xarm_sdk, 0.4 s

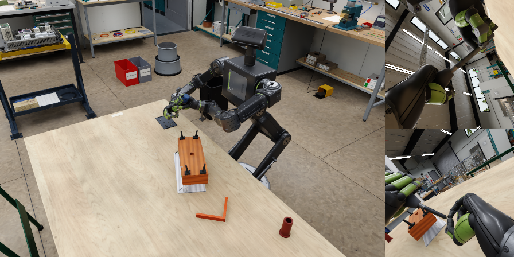R 434 -156 123, 8 97 -23, 98 -3 19, 0, tips 16 40 106, 19 51 107, 6 45 63, -10 43 56, -22 42 51. L 465 -104 241, 100 7 6, -5 96 -29, 0, tips 15 -43 124, 17 -53 123, 6 -42 80, -10 -38 76, -22 -36 74. Base. Camera 1193 1204 1103, -45 -69 -56, -84 54 2
right.set_servo_cartesian([434.1, -156.2, 123.3, 139.6, -72.6, 127.1])
right.set_gripper_position(0)
right.move_thumb(15.9, 40.0, 105.8)
right.move_index(19.3, 51.3, 107.3)
right.move_middle(6.4, 44.7, 62.6)
right.move_ring(-10.4, 43.4, 55.9)
right.move_little(-21.9, 42.0, 51.2)
left.set_servo_cartesian([465.2, -104.0, 241.2, -77.7, 72.8, -74.1])
left.set_gripper_position(0)
left.move_thumb(15.3, -43.4, 123.7)
left.move_index(16.7, -53.2, 123.4)
left.move_middle(5.8, -42.0, 79.6)
left.move_ring(-9.7, -38.1, 76.5)
left.move_little(-22.5, -36.4, 74.1)
base.move(0.0, 0.0, 0.0)

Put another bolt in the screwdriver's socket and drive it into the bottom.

right.set_servo_cartesian([432.1, -152.3, 133.2, 146.4, -71.7, 119.9])
right.move_thumb(19.7, 51.8, 99.3)
right.move_index(22.3, 39.0, 97.9)
right.move_middle(6.3, 44.8, 63.1)
right.move_ring(-10.5, 43.6, 55.4)
right.move_little(-21.2, 41.3, 52.0)
left.set_servo_cartesian([465.7, -105.0, 240.1, -77.9, 72.8, -74.0])
left.move_thumb(17.4, -56.4, 118.8)
left.move_index(18.8, -40.9, 117.8)
left.move_middle(5.9, -43.3, 73.9)
left.move_ring(-9.7, -40.5, 65.8)
left.move_little(-20.7, -38.8, 59.6)
base.move(0.0, 0.1, 0.0)
